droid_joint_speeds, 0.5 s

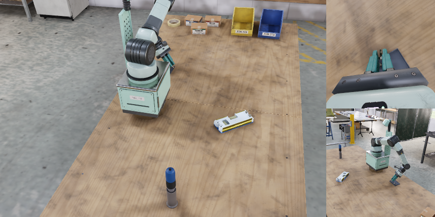R joints -82 66 28 102 -67 69 2, 30 380 55, 61 -21 -76, -42 -91 -8, 14. Camera 523 -1309 1183, -24 72 -65, 96 27 -5

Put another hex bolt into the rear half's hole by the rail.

[0.57, -0.39, -0.06, 0.47, -0.28, -0.63, 0.38, 1.00]
